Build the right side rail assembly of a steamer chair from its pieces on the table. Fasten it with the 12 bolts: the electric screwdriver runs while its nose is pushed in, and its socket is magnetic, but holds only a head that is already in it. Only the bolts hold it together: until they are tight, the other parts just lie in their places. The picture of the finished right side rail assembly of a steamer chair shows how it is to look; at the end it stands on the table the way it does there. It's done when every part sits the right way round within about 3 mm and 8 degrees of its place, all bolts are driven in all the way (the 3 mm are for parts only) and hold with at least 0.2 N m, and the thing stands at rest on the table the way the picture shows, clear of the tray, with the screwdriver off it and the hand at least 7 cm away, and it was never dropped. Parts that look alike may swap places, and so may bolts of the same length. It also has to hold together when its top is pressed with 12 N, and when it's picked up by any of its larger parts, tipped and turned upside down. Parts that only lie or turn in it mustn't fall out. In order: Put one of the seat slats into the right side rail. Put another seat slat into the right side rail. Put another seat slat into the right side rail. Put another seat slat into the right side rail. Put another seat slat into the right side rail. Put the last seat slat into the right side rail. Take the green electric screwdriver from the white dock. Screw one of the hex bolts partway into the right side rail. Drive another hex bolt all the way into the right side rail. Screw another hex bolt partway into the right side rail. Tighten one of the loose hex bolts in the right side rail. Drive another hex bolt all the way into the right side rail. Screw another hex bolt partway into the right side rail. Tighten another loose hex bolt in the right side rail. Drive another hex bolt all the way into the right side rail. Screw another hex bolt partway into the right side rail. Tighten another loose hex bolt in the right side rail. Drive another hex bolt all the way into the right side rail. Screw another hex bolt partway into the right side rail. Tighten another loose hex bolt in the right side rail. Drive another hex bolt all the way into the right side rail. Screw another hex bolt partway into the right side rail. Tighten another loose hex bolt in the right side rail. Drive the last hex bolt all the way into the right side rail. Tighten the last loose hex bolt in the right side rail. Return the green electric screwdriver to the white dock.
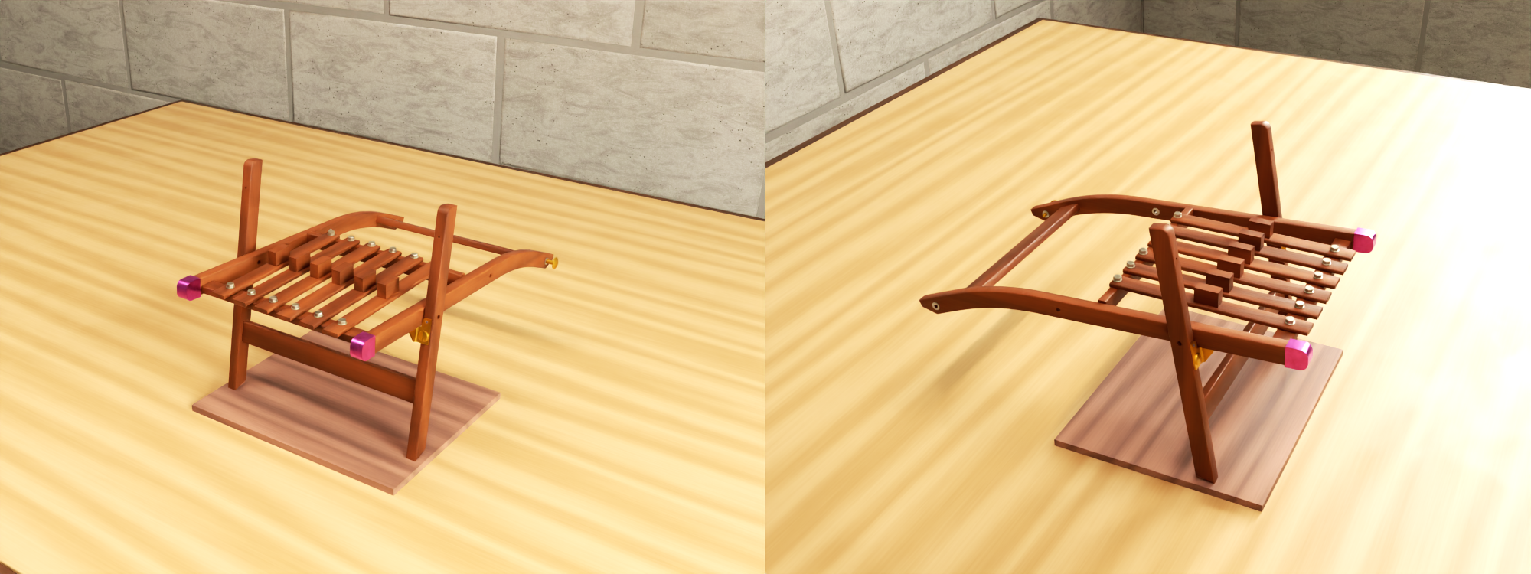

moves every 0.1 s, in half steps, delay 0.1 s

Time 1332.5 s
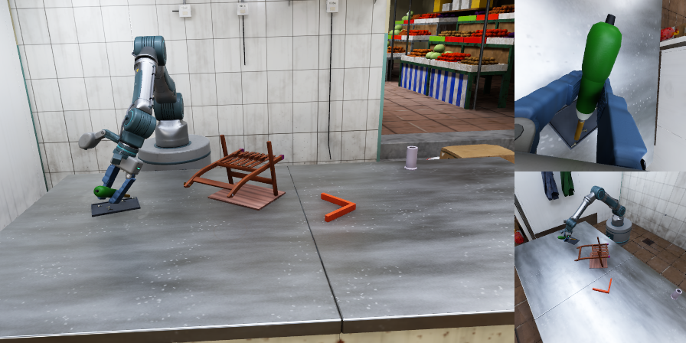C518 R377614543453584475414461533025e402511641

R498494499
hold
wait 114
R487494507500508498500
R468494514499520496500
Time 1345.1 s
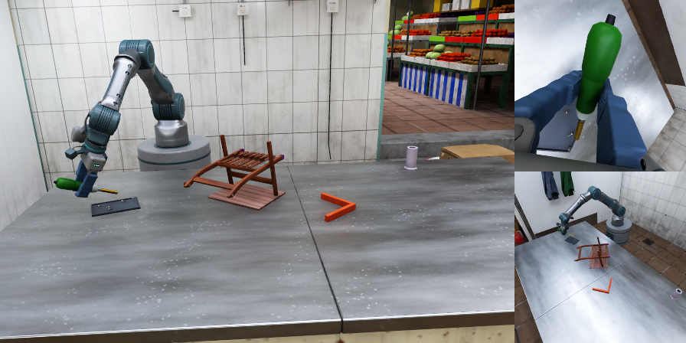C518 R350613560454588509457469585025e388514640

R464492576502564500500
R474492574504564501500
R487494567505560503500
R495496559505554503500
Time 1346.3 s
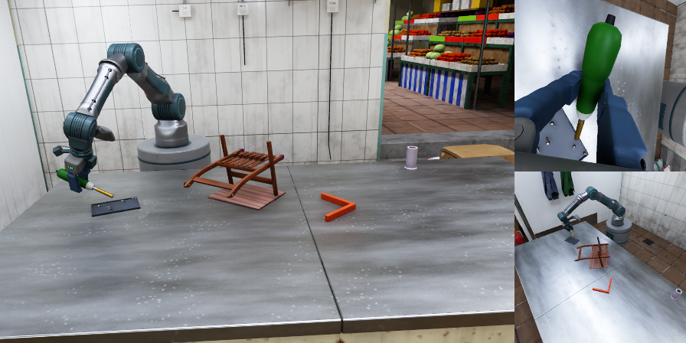C518 R346617583471586542526465590025e381516639

hold
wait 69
R508496500
R518498498
R526500498
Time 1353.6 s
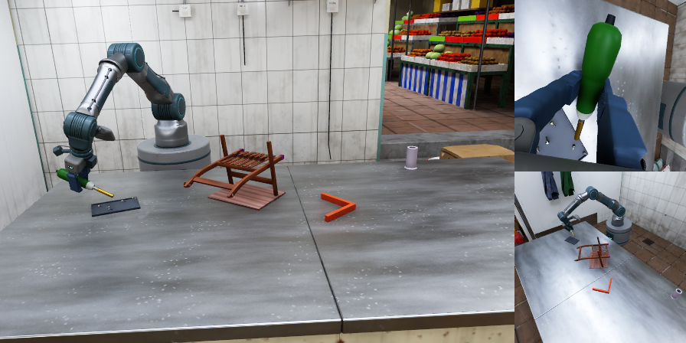C518 R346617583471586542526465590025e381516639

R528502497
R524506498
R518510500
R511510502
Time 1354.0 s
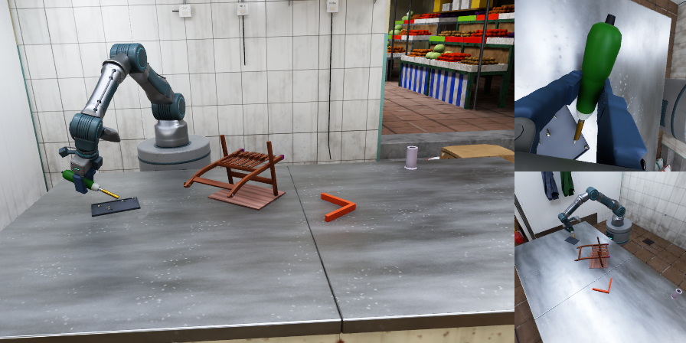C518 R351618582471586542526465590025e384517638

R504508501
R500504502
hold
hold
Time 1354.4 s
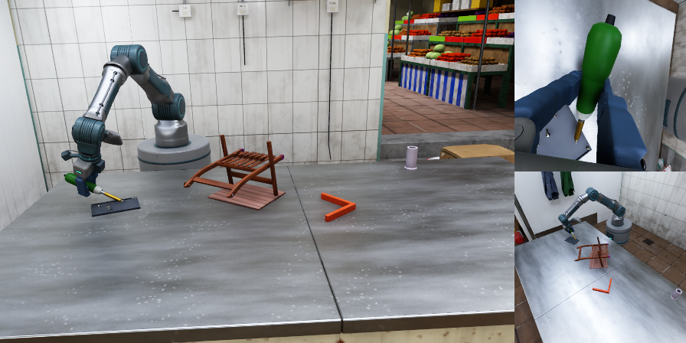C518 R352620582471586542526465590025e383517638

hold
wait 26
R502496501
R505496503
hold
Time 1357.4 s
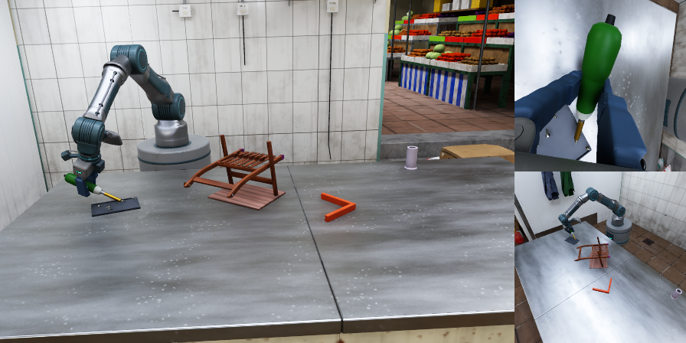C518 R352620582471586542526465590025e384517638

R504496501
R504496501
R506496501
R506496501
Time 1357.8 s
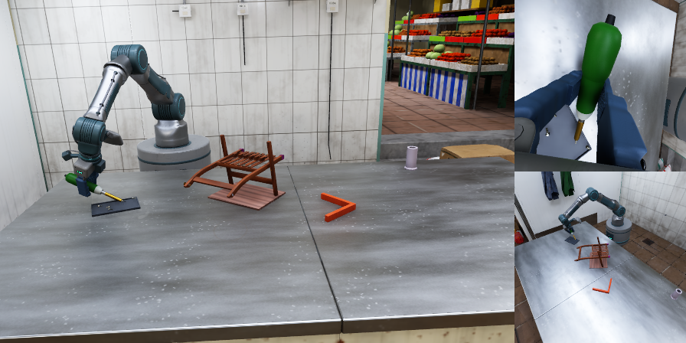C518 R353620582471586542526465590025e384517638

hold
R504496501
R504496499
R504496499
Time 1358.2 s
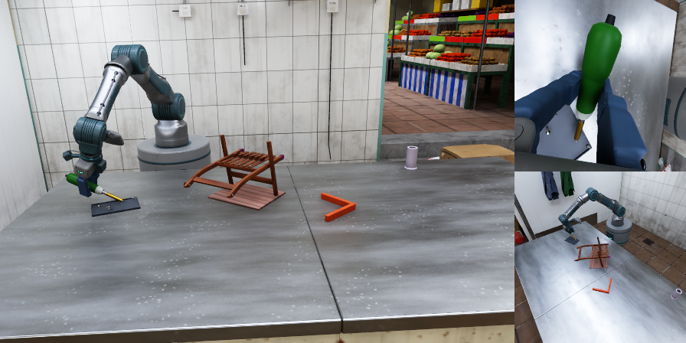C518 R353620582471586542526465590025e384517637

R504496501
R510496508499508502500
R518498514499516502500
R521498520500522500500
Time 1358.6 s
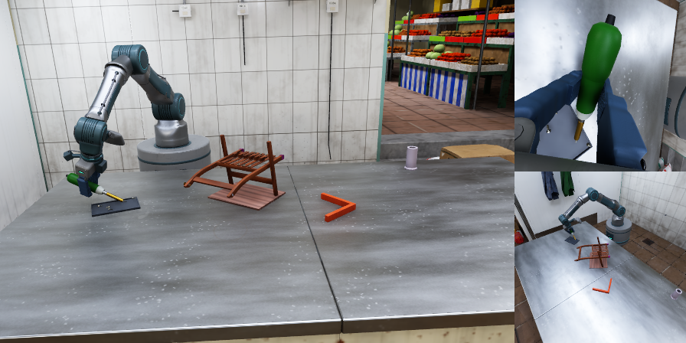C518 R355620583472586542530466589025e385517638

R522498524502526500500
R518496516500518502500
R518496506500508502500
R516496498
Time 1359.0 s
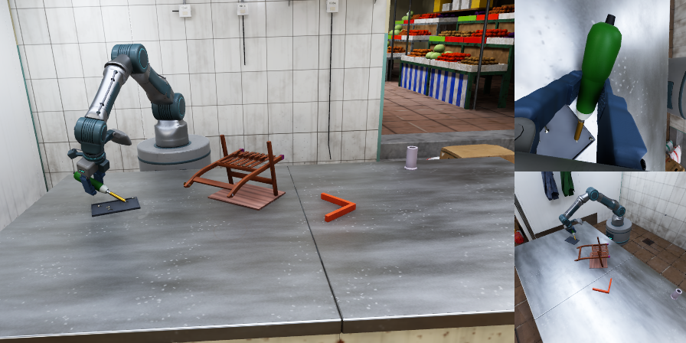C518 R358620586478586545542466584025e385517638

R516498496
R514498497
R514498497
R514496497
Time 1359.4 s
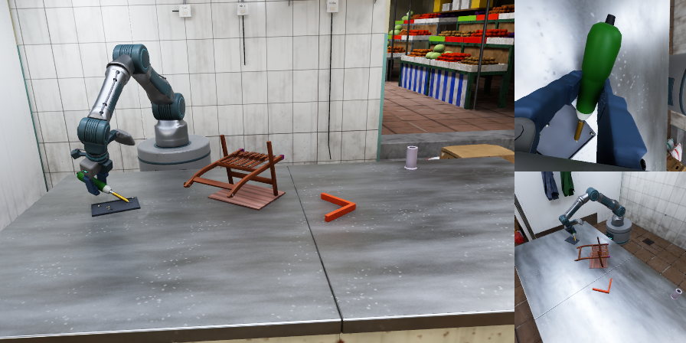C518 R361620585479586546542466584025e386517637

R514496497
R513496493500494502500
R509498486500486502500
R508498480500482502500
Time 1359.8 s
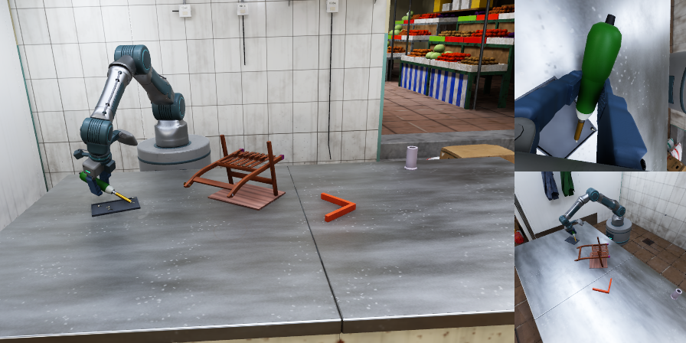C518 R364620583478586545539465585025e388518636

R506498482499484502500
R510496500499502502500
R515496521500522502500
R520498532500534502500
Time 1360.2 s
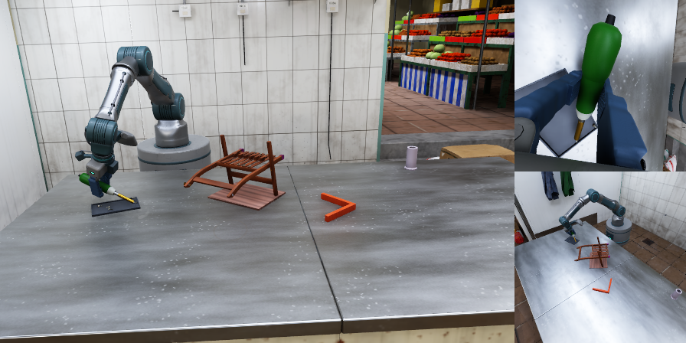C518 R365620580475586543534466588025e389519636

R523498536500538500500
R527498535500538500500
R528498532502538500500
R529496528502538501500
